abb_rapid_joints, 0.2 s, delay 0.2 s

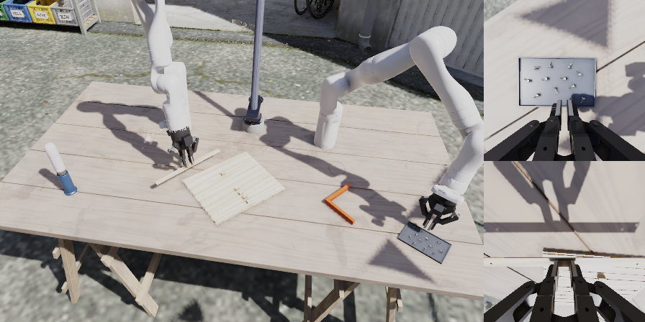R joints 3 22 -13 141 -33 7 67, 352 -210 80, 16 20 -97, -76 65 0, 17. L joints -43 47 6 88 -27 46 98, 496 670 56, 22 -14 -97, -53 -85 1, 8. Camera 1323 159 1017, -72 -12 -68, -16 99 0
T_ROB_R: MoveAbsJ [3.5,22.0,-12.7,140.6,-32.9,6.8,67.0], vmax, fine, tool0;
T_ROB_R: g_MoveTo 16.7;
T_ROB_L: MoveAbsJ [-42.5,46.8,6.4,87.6,-27.3,46.1,97.6], vmax, fine, tool0;
T_ROB_L: g_MoveTo 7.7;

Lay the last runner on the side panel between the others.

T_ROB_R: MoveAbsJ [31.0,23.5,2.0,135.1,-37.0,8.7,53.4], vmax, fine, tool0;
T_ROB_R: g_MoveTo 0.0;
T_ROB_L: MoveAbsJ [-42.5,46.8,6.4,87.5,-27.3,46.2,97.6], vmax, fine, tool0;
T_ROB_L: g_MoveTo 8.8;
